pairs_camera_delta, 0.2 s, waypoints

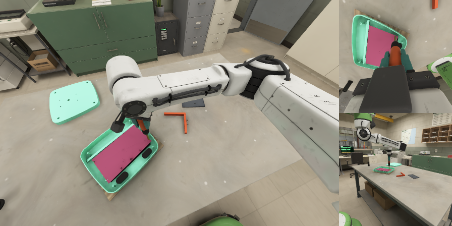R -105 43 453, -1 56 83, 98 15 -9, 30. Base. Head -20 56. Camera 1363, 0 -56 -83

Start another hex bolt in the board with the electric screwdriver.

position x=+0 y=-1 z=+0 rotation rx=-0.5 ry=+0.0 rz=+0.0 grip=-30
